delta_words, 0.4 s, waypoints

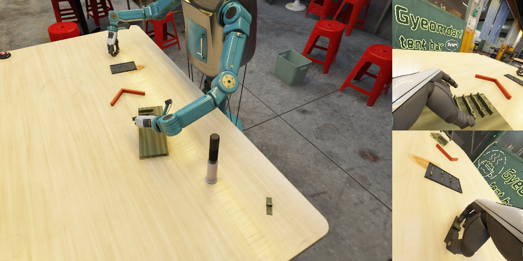R -517 833 1527, 0 100 0, -24 0 -97, 12, tips 18 27 106, 17 66 107, 7 44 74. L -220 771 848, -13 58 80, 99 0 16, 53, tips 15 -1 125, 15 -93 125, 6 -44 74. Base. Camera 833, 0 71 71, 100 -1 0

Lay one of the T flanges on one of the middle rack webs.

R close 9t500505500i500492500m500500499 L open 1t500500500i500500500m500500499
